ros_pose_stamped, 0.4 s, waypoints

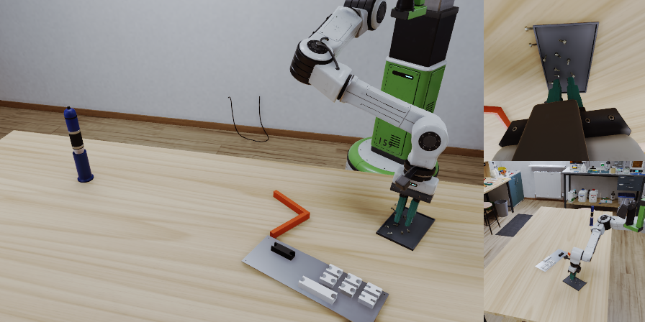R 675 427 41, 14 2 -99, -27 96 -2, 15. Base. Camera 1517 776 721, -56 -64 -53, -75 66 0
pose: {position: {x: 0.6751, y: 0.4274, z: 0.0405}, orientation: {x: -0.139, y: 0.988, z: -0.002, w: 0.072}}
gripper: {position: 0.0153}
base: {forward: 0.0000, left: 0.0000, turn_left: 0.000}

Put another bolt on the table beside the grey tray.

pose: {position: {x: 0.6853, y: 0.4364, z: 0.0323}, orientation: {x: -0.263, y: 0.961, z: 0.022, w: 0.085}}
